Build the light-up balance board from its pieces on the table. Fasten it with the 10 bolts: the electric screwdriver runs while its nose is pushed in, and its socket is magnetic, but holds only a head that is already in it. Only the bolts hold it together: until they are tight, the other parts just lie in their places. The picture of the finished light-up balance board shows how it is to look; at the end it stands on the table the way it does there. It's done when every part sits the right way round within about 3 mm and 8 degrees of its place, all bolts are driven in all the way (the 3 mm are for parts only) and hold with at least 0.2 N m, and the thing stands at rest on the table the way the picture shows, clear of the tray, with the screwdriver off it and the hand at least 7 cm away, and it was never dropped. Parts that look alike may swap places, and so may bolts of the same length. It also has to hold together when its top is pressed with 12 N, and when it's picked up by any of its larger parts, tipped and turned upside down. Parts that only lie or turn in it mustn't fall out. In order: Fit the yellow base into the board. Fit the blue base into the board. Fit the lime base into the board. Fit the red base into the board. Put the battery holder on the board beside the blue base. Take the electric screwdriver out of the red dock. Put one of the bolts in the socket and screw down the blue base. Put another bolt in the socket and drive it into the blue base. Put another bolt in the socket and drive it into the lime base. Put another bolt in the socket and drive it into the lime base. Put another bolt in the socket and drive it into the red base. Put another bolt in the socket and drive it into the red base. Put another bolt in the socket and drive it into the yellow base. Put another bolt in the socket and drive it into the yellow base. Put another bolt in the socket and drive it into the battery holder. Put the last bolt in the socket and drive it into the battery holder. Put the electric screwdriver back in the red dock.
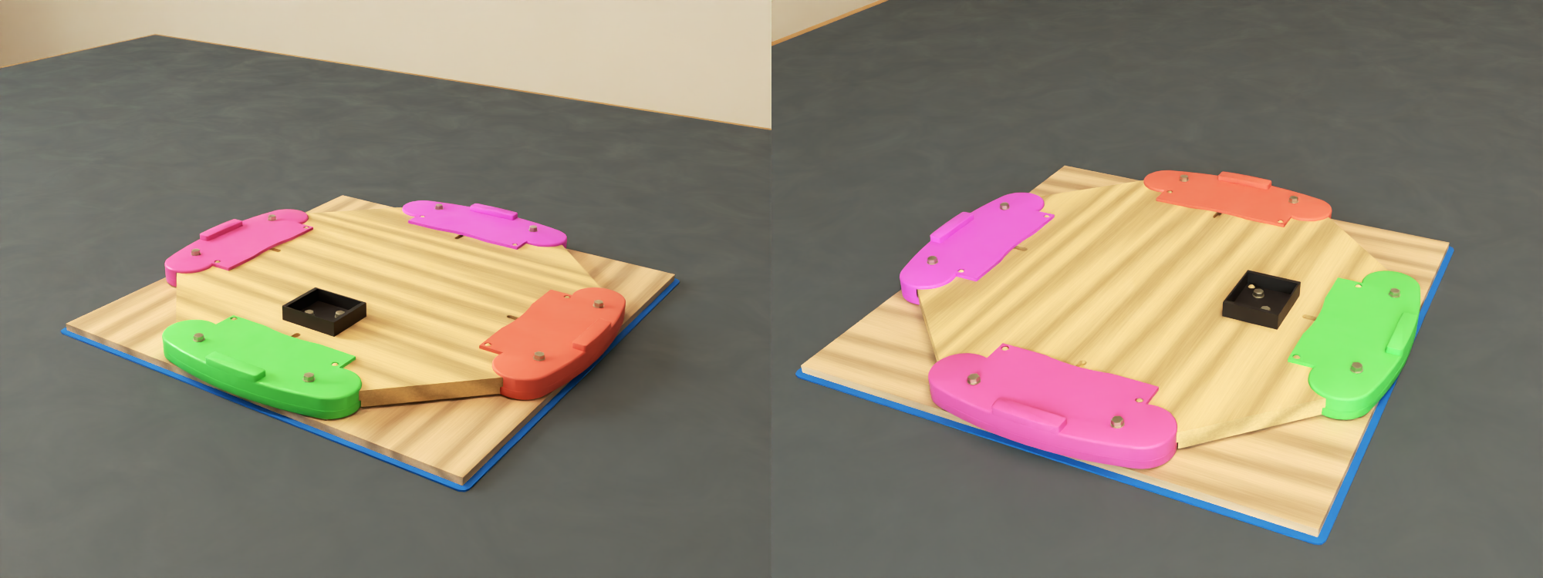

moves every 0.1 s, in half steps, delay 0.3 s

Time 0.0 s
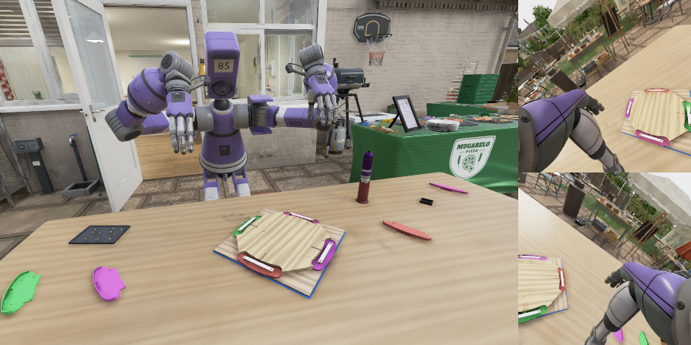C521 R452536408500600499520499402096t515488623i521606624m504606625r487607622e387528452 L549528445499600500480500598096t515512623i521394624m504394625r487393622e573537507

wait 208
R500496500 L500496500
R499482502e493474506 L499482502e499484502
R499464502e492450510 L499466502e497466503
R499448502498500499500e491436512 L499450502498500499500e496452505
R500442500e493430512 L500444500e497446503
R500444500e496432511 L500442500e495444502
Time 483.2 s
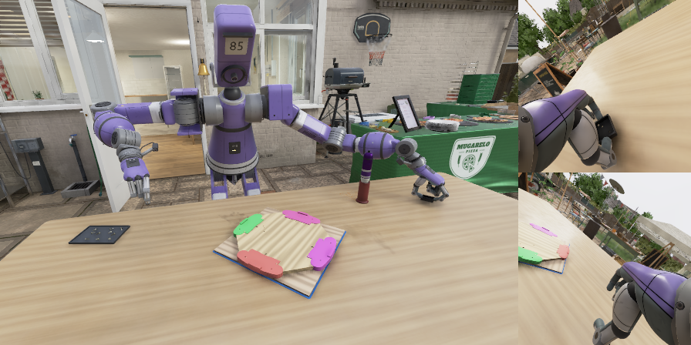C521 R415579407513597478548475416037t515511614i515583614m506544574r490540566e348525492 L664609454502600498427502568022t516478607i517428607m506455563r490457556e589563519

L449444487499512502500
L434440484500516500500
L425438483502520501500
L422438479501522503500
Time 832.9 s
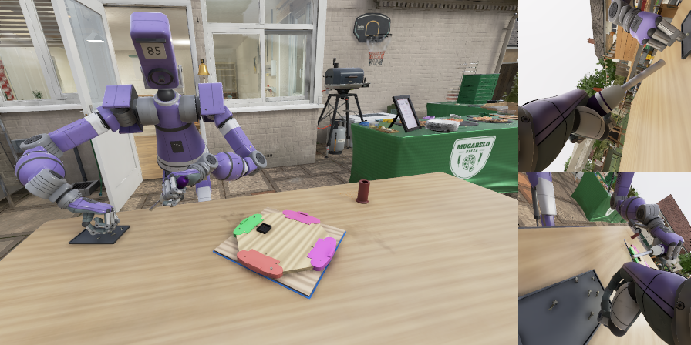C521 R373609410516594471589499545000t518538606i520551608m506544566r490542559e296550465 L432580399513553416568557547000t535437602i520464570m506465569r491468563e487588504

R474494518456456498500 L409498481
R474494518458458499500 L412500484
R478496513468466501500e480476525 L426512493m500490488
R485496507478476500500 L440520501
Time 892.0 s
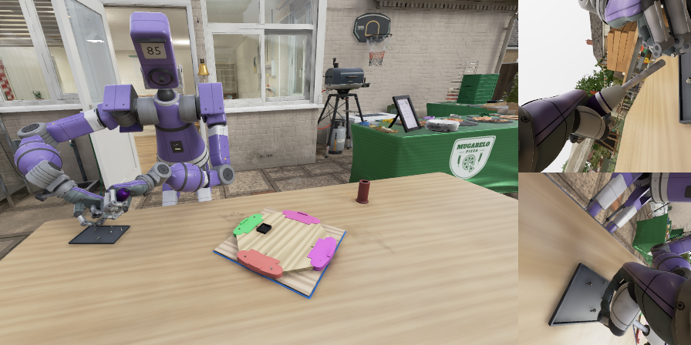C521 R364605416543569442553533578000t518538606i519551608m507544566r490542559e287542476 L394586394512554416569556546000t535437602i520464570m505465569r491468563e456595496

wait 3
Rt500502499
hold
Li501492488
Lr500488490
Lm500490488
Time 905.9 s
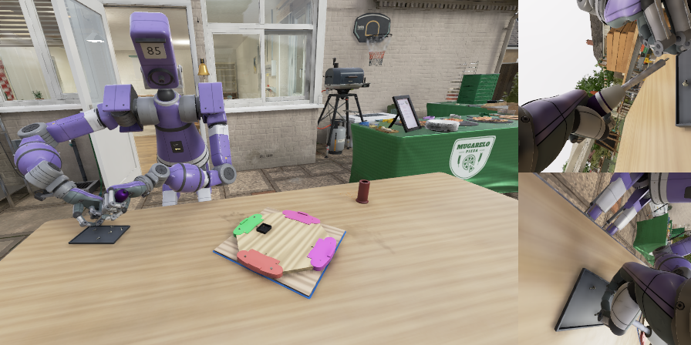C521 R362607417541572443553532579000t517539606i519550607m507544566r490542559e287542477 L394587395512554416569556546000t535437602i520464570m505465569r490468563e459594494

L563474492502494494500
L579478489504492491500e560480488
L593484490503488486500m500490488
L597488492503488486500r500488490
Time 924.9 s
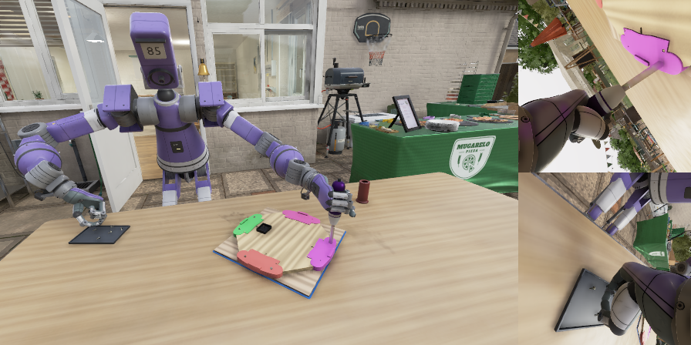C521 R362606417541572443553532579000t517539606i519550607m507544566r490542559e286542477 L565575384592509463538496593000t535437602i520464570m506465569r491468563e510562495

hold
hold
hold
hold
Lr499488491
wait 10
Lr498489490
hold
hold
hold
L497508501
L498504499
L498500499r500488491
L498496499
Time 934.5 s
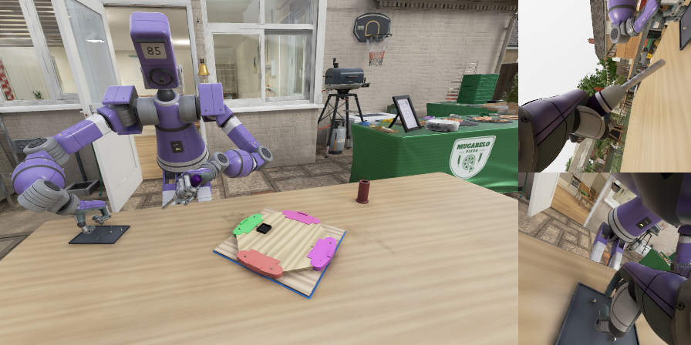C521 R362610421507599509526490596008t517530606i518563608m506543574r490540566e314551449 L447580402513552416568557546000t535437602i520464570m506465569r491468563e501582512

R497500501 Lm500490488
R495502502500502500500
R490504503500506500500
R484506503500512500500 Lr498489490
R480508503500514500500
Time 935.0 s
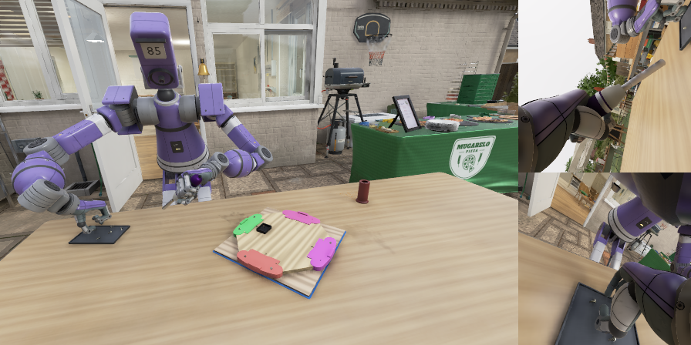C521 R361610421507599509526490596008t517530606i518563608m506543574r490540566e314551449 L447580402513552416568557546000t535437602i520464570m505465570r491468563e501582512

R482512504500512500500
R490512503500506500500
R497510501
R500506500
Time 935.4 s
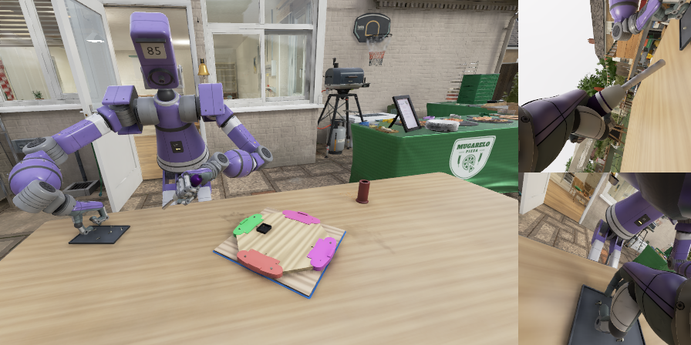C521 R358611421508599508533490594008t517530606i518563608m506543574r490540566e311551451 L447580402513552416568557546000t535437602i520464570m505465569r490468563e501582512

Lr499489490
Lm501490488
hold
hold
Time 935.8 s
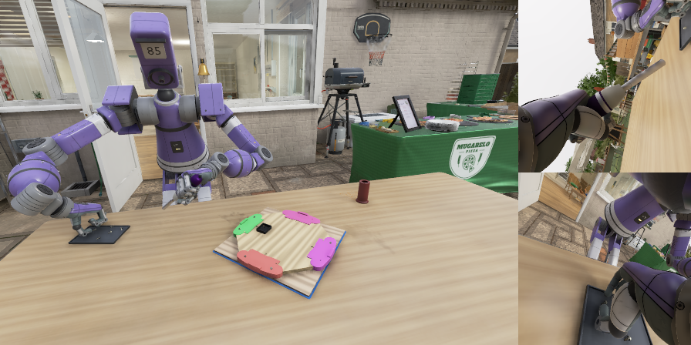C521 R357613422508599508535490593008t517530606i518563608m506543574r490540566e310552452 L447580402513552416568557546000t535437602i520464570m505465569r490468563e501582512

Lr500488490
hold
Lm500490488
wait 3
R500502500
R500504500
R500506500
Lr499489491
R500504500
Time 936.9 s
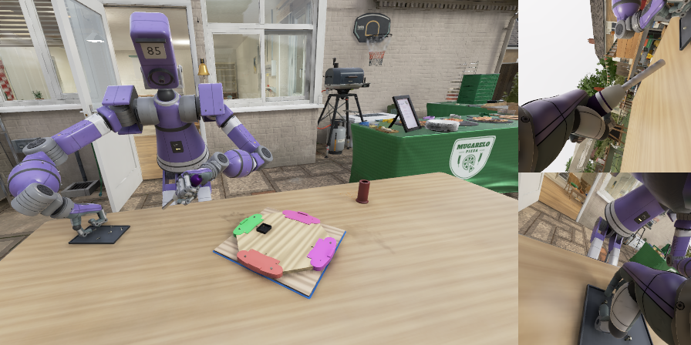C521 R357614422508599508535490593008t517530606i518563608m506543574r490540566e310552452 L447580402513552416568557546000t535437602i520464570m506465569r491468563e501582512

Lm499490488
Lr498489490
Rt500500501
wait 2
Rt500499502e505522508
hold
Lm500490488
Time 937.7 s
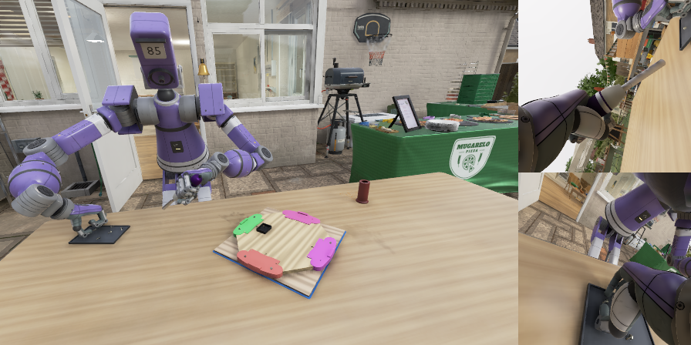C521 R357614422508599508535490593007t517531606i518563608m506543574r490540566e311552452 L447580402513552416568557546000t535437602i520464570m505465569r490468563e501582512

Lr500488491
hold
Rt500500501i500498500 Lm501490487
Rt500504501i501495500
R499506502t500505500i501495500
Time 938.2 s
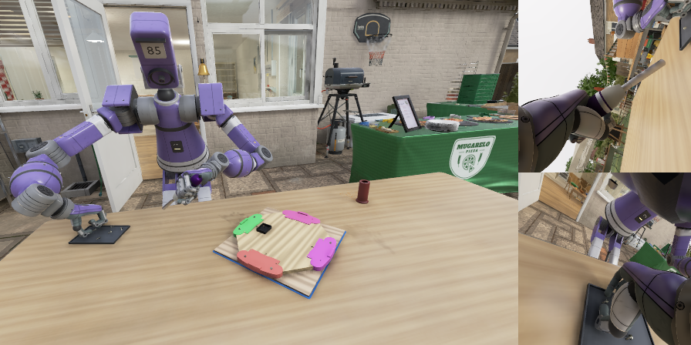C521 R357614422508599508535490593007t517531606i518563608m506543574r490540566e311555453 L447580402513552416568557546000t535437602i520464570m505465569r491468563e500581513

Rt500504500i501494500
Ri500494499
Ri500495500 Lr499489490
Rt500501501i500495500
Rt500502501 Lm500490488
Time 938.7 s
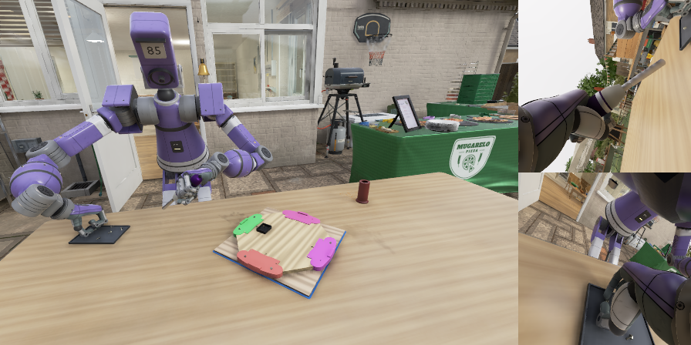C521 R357614422508599508535490593000t517536606i519557608m506543574r490540566e311555453 L447580402513552416568557546000t535437602i520464570m506465569r491468563e500581513

R500504500t500503501i500497500
hold
Rt500503500
Rt500500499i500499499
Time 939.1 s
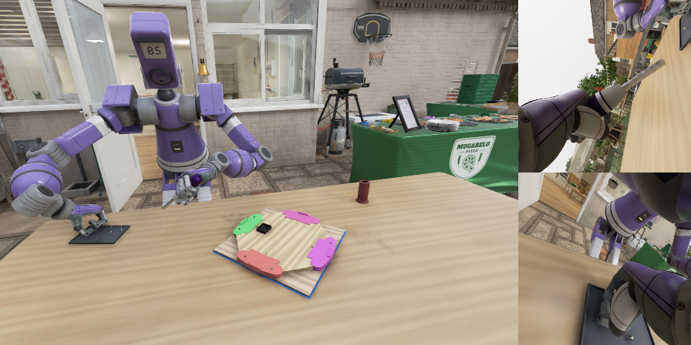C521 R357614422508599508535490593000t517537606i519552608m506543574r490540566e311555453 L447580402513552416568557546000t535437602i520464570m506465569r491468563e500581513

Rt501501499i501497499m500500498r500500497
Rm500500497
Rm500500497r500500497 Lm499490488
Ri500497499m500500497r500500497
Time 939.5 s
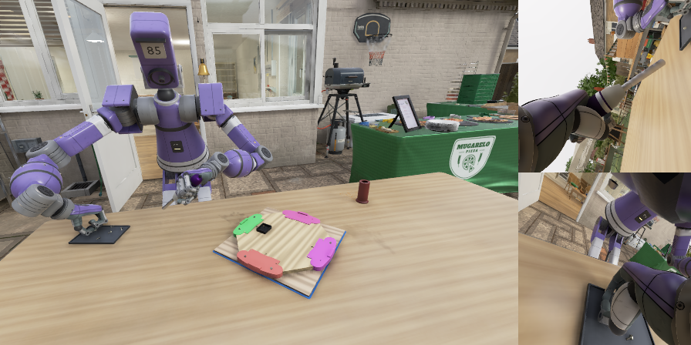C521 R357614422508599508535490593000t517539606i519552607m506543574r490540566e311555453 L447580402513552416568557546000t535437602i520464570m506465569r491468563e500581513

Rm500500497
Rm500500497r500501497 Lr498488491
R498500499t500502499m500500497
R498498499m500501498
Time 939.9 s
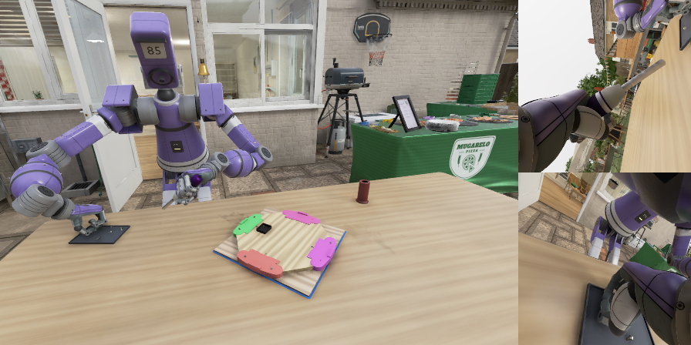C521 R357614422508599508535490593000t518538606i520551607m506543570r490540562e311555453 L447580402513552416568557546000t535437602i520464570m505465569r491468563e500581512

R500494500r500501499 Lm500490488
R500494500
Li502493486r499489490
hold
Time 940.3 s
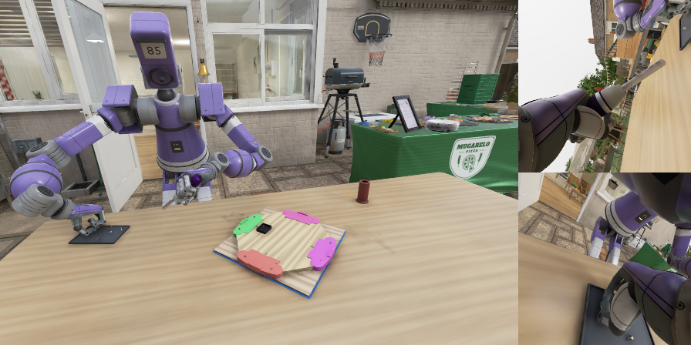C521 R357614422508599508535490593000t518538606i519551608m506544567r490541559e311555453 L447580402513552416568557546000t535437602i520464570m505465569r490468563e500581512

hold
Lm501490488
hold
Li501492487r500488491
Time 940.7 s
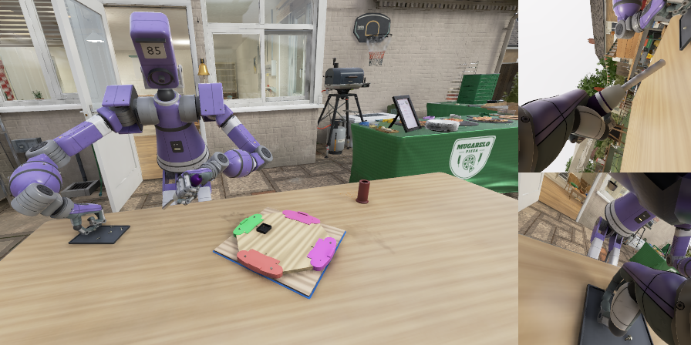C521 R357613422508599508535490593000t518538606i519551608m506544566r490542559e311555453 L447580402513552416568557546000t535437602i520464570m505465569r490468563e500581512

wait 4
L497500501
R501494498498500499500 L485500499
R503488499493502495500 L467500496m500489489
R505480498481504489500 L442500489
R508480496467508479500 L423500484502502501500
R509482493453510472500 L409498481m499490488r499489490
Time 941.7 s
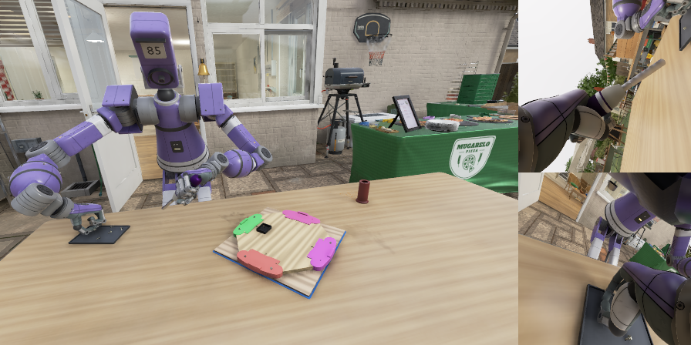C521 R357613421508599507535491593000t518538606i519551608m506544566r490542559e310554454 L445580401513553416568557546000t535437602i520464570m506465569r491468563e498583511

R511486493448510468500 L407498480e429526450
R513488494446510467500 L406498482502500501500
R514488492449510466500 L403500485
R512490492454508470500 L404500488
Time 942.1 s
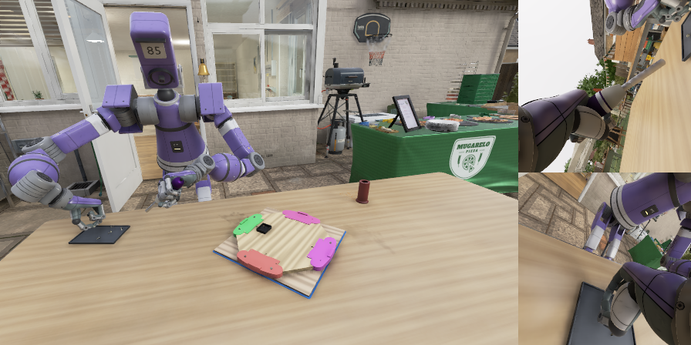C521 R360609419523595481540508591000t517538606i519551608m506544566r490542559e298551464 L429580398512553416568557546000t535437602i520464570m505465569r491468563e485589502

R509494493460508474500e465474547 L406502488
R506498496476504485500 L424508493r498488491
R503500499489502494500 L439516498502502501500
L451524505m500490488
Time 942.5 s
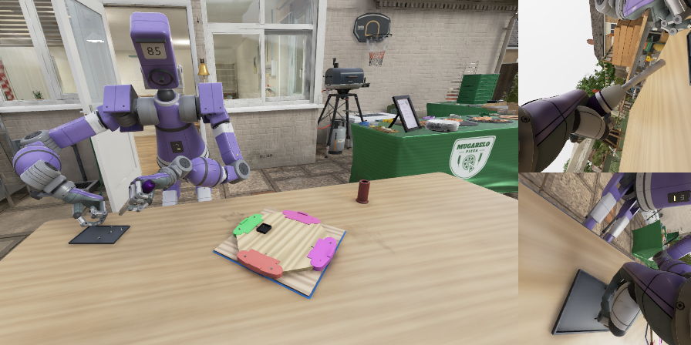C521 R363606417540576449550529582000t517538606i519551608m506544566r490542559e288547476 L409581394512553416568557546000t535437602i520464570m505465569r491468563e467593495

R501500498499500497500 L462526511502500501500
L472522513i501492488
R500500500 L482516508
L492508504m501490488
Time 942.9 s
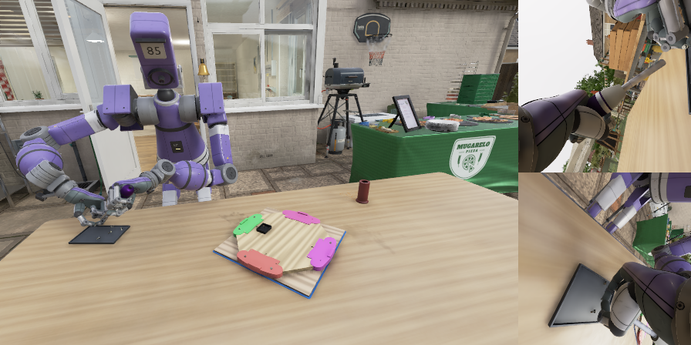C521 R364605416542570443552532579000t517538606i519551608m506544566r490542559e287546477 L397585394512554416569556546000t535437602i520464570m505465569r490468563e457595496

L495504502r499489490
L497498501
hold
hold
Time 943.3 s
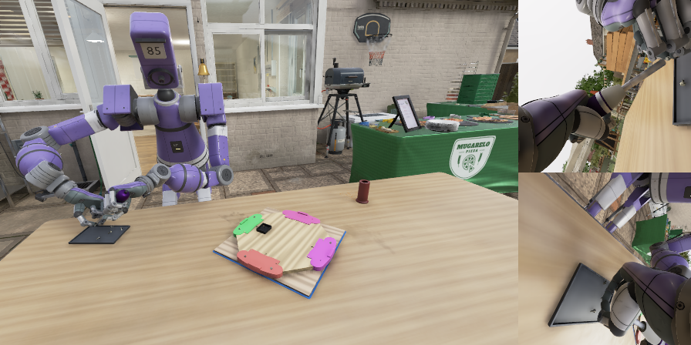C521 R364605416543570443553532579000t517538606i519551608m506544566r490542559e287546477 L394588395512554417569556546000t535437602i520464570m505465569r490468563e455596498

Lr500488491
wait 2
R500498500
Rt500502500 Lm500490488
hold
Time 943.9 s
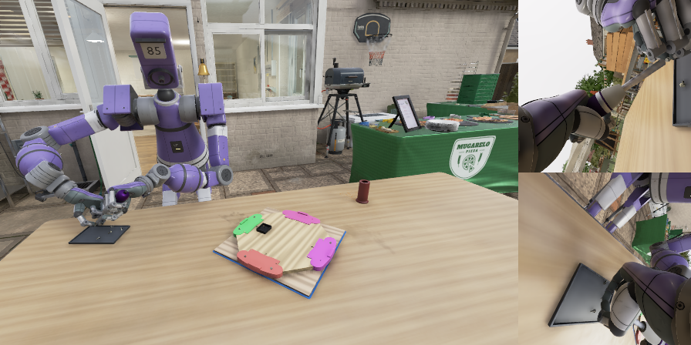C521 R364605416543570443553532579000t517538606i519551608m506544566r490542559e287546477 L393588395512554416569556546000t535437602i520464570m506465569r491468563e455596498

hold
Rt500502499i501497498
Lr499489490
hold
Lm499490488
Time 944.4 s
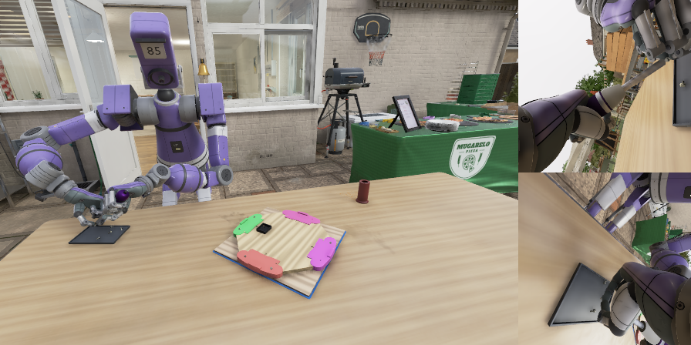C521 R364605416543570443553532579000t517538606i519551608m506544566r490542559e287546477 L393588395512554416569556546000t535437602i520464570m506465569r491468563e455596498

hold
hold
Lr498489491
hold
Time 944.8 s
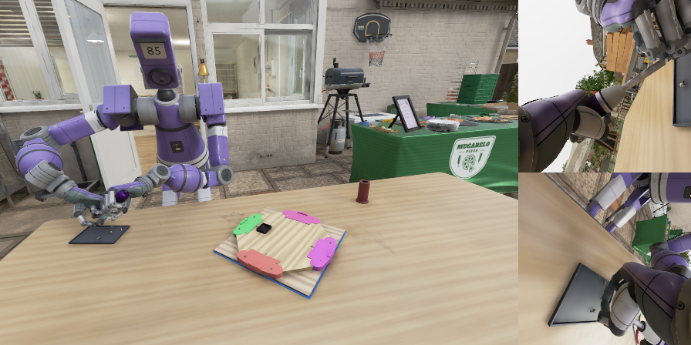C521 R364605416543570443553532579000t517538606i520551608m506544566r490542559e287546477 L393588395512554416569556546000t535437602i520464570m505465569r490468563e455596498

hold
hold
Lm500490489
hold
Lr500489491
Lm501490488
hold
Li502492488
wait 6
Li501492487m500490488r499489490
hold
hold
hold
hold
Lm499490488
hold
hold
Rt501502499
hold
Lr498489491
hold
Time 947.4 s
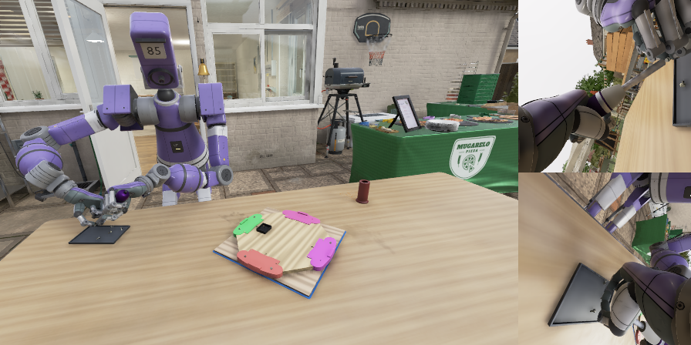C521 R364605416543570443553532579000t517538606i520551608m506544566r490542559e287546477 L393588395512554416569556546000t535437602i520464570m505465569r491468563e455596498

Rt500502499 Lm500490488
hold
hold
hold
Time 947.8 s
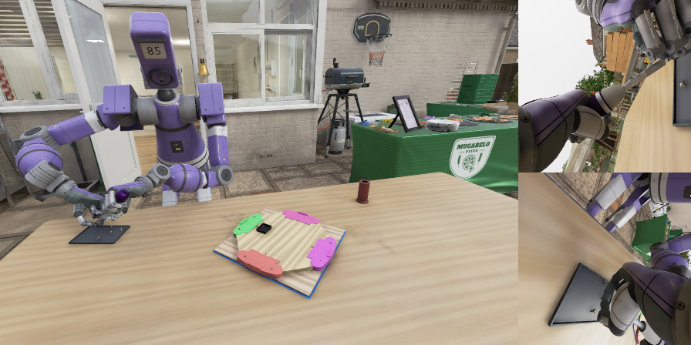C521 R364605416543570443553532579000t518538606i520551608m506544566r490542559e287546477 L393588395512554416569556546000t535437602i520464570m505465569r490468563e455596498

R501500503 Lr499489491
R502496505 Lm501490488
R504494506
R506494502 Lr500489491
R504496500
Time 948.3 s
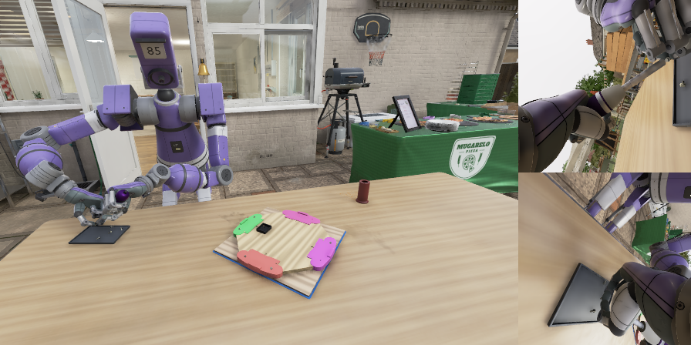C521 R364605416543570443553532579000t518538606i520551608m506544566r490542559e287545477 L393588395512554416569556546000t535437602i520464570m505465569r490468563e455596498

R504496500
R504496500
hold
R503498499
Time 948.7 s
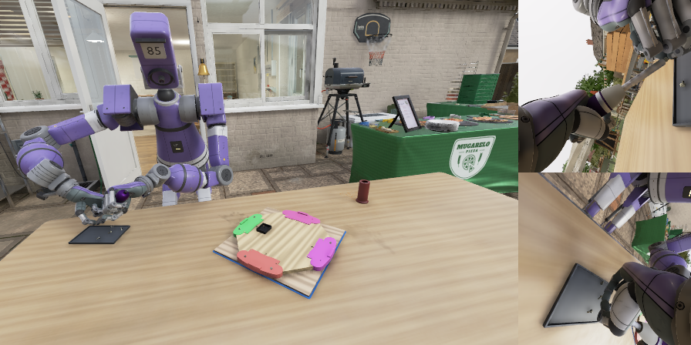C521 R365604416543570443553532579000t518538606i520551608m506544566r490542559e287545477 L393588395512554416569556546000t535437602i520464570m506465569r491468563e455596498

Ri500498498
Lm500490488
R502498501
hold
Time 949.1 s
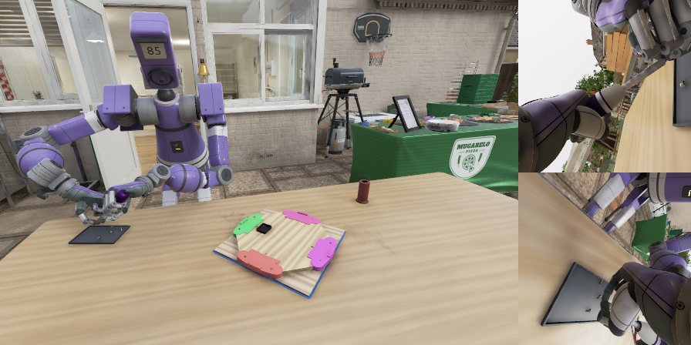C521 R366604416543570443553532579000t518538606i520551608m506544566r490542559e287546477 L394588395512554417569556546000t535437602i520464570m506465569r491468563e455596498

R504496500501500503500
R504498500502502505500 Lm499490488r499489490
R503498499
R500498500501502503500
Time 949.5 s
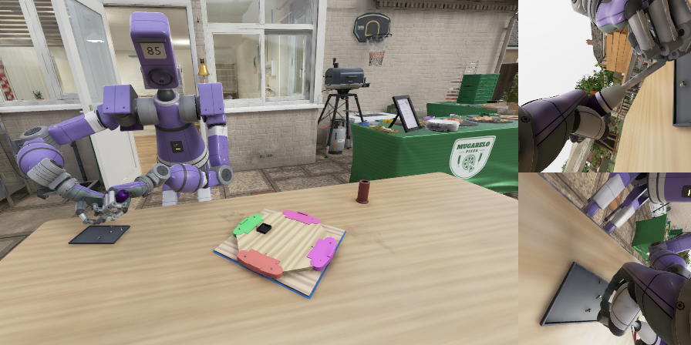C521 R366603416543570443553532579000t518538606i519551608m506544566r490542559e288546477 L394588395512554417569556546000t535437602i520464570m506465569r491468563e455596497

hold
R500500500497504503500 L499500502505496498500e498498495
R500500500487512506500 L505504504515486495500
R501500503478520509500 L508506507524478492500
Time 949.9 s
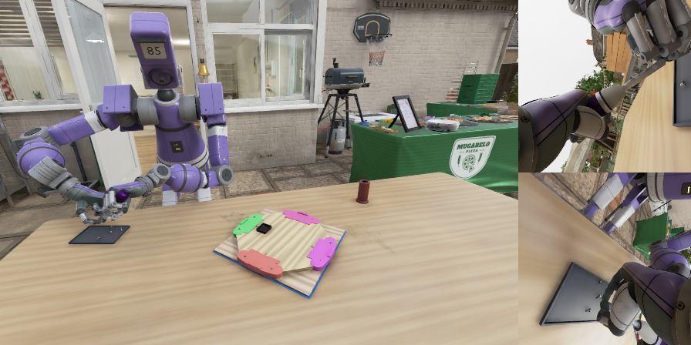C521 R366603416541572443553532578000t518538606i519551608m506544566r490542559e288546476 L394588395511554417569556546000t535437602i520464570m505465569r491468563e455596497

R501500503472524511500 L507506511527476491500m500490489e463494484
R503500503476522508500 L507502511524480492500e474490479
L504502508515486495500
R500498500500500500500t499502499 L499498502502498501500e508496490
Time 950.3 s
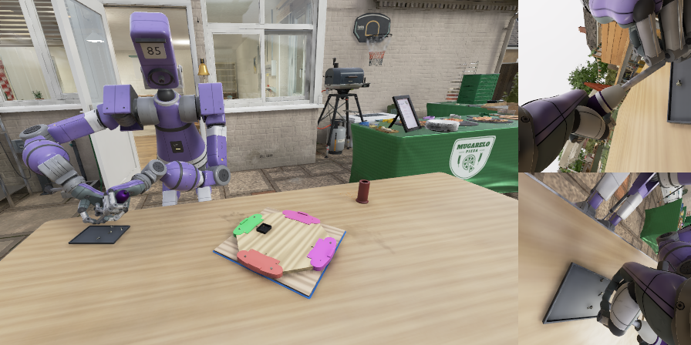C521 R366603416529565430559545567000t518538606i519551608m506544566r490542559e286543479 L395589397523564427565546561000t535437602i520464570m505465569r491468563e450595495

R499500497515486495500 L493496495485512505500m501490488r498489491
R499498497525476490500 L493490491476522508500e550500504
R501498498529472490500 L490490492471526508500
R499498497529472490500 L490490492471526510500
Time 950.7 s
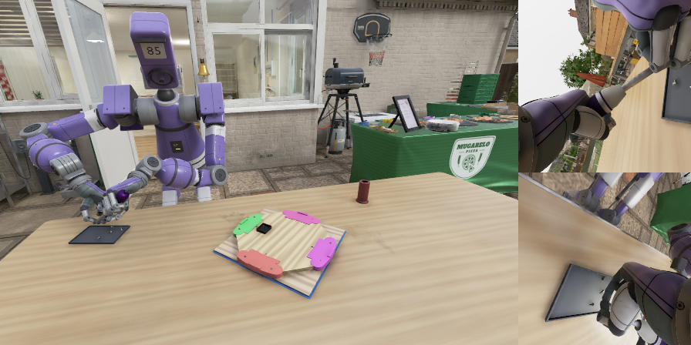C521 R365603416528564428560547565000t518538606i519551607m506544566r490542559e286543479 L395589397525565428564545562000t535437602i520464570m505465569r491468563e451594493

R499498497530472488500 L490492492470526512500
R499498497530474488500 L490488492470528512500
R499498497532474489500 L491488495471528510500r499488491
R499500497526476493500 L493490495476524508500
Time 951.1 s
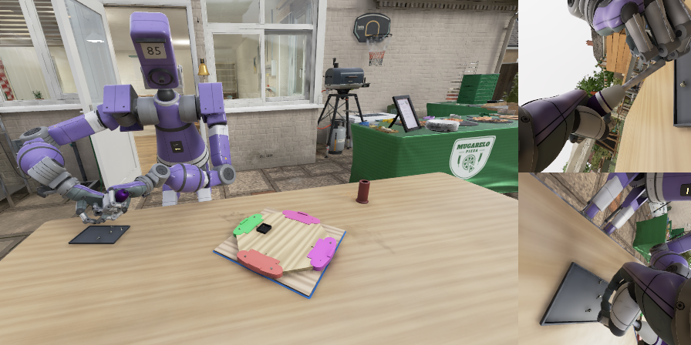C521 R366603416545574450549527583000t517538606i519551608m506544566r490542559e289547474 L393587395507549413570560539000t535437602i520464570m506465569r490468563e459595496

R500500500514486497500 L494494498485514505500m500490488
R499500502500500500500i500497498 L500498500499502502500
R499500502487514506500 L505504504514488497500r500489490
R499500502478522509500 L509506505524480492500
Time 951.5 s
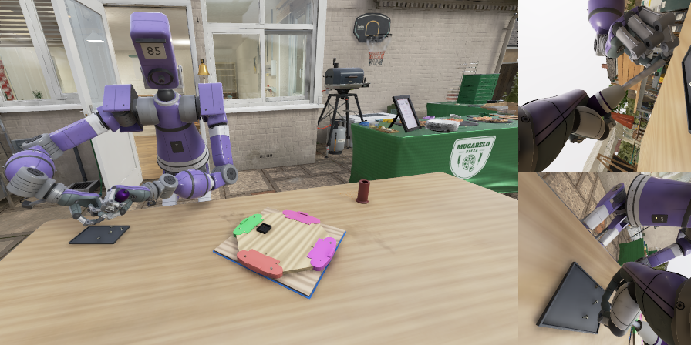C521 R366603416556578470536509593000t517538606i519551608m506544566r490542559e295551468 L391584393491534406570569518000t535437602i520464570m506465569r490468563e460596498

R501502503472524511500 L511508506529476490500
R503500503475522510500 L509506505527478491500i501492487
R503498503481516506500 L504504506520482493500
R502498501489510502500t500503499 L502502505514490497500m499490488
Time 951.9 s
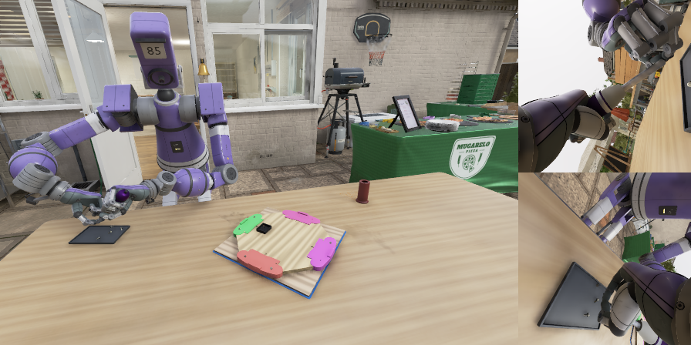C521 R366603416547576454546523586000t517538606i519551607m506544566r490542559e291549472 L393586394503545411570563534000t535437602i520464570m506465569r491468563e461595496

L500502504507496498500
R500500500498502499500
R495504502
R492506504 Lr499488491
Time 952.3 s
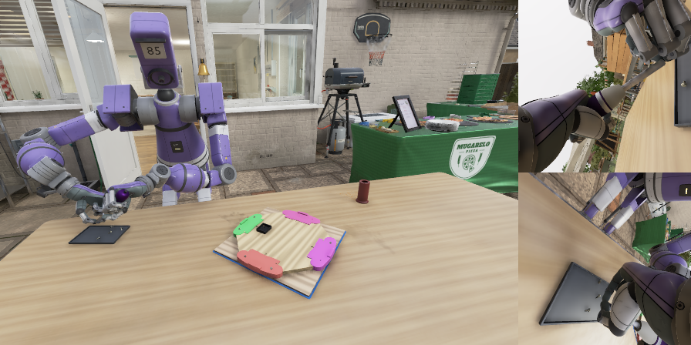C521 R366603416541572444552532579000t518538606i519551607m506544566r490542559e288546476 L394587395511554416569556546000t535437602i520464570m505465569r491468563e459594495

R490510505 L500498500
R488512504
R485512505 L501498498502500501500
R487512506t501502499 L500498500m500490488
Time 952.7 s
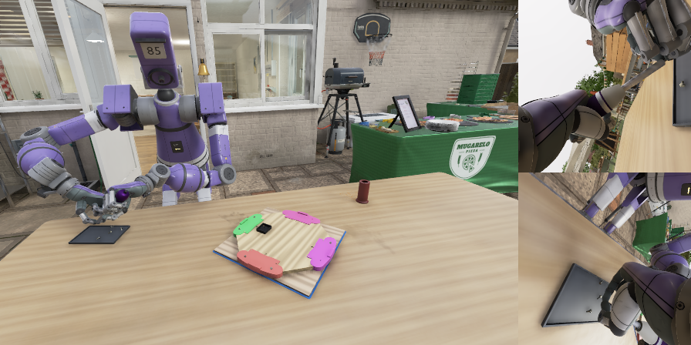C521 R365604417541572443553532579000t517538606i519552608m506544566r490542559e288546477 L393588395512553416569556546000t535437602i520464570m505465569r491468563e458595495

R487512506
R490510505
hold
Ri500498499
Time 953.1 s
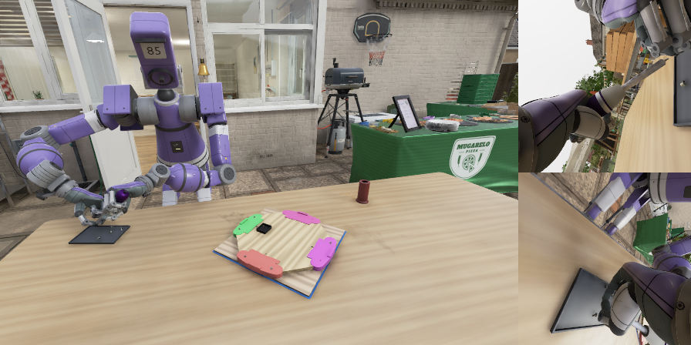C521 R362606417541572443553532579000t517539606i519550607m506544566r490542559e287545478 L393587395512554416569556546000t535437602i520464570m505465569r491468563e458594495

hold
hold
hold
hold
Lr498489491
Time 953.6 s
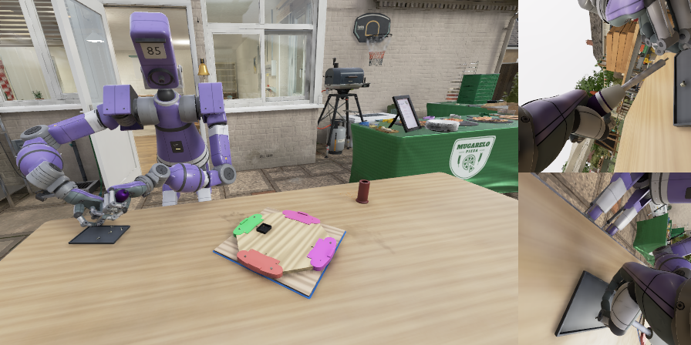C521 R361607418541572443553532579000t517539606i519550607m506544566r490542559e286545479 L394587395512554416569556546000t535437602i520464570m505465569r491468563e459594494

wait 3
Lm501490488
hold
Lr499489490
hold
Lr500489490
Lm500490488
hold
hold
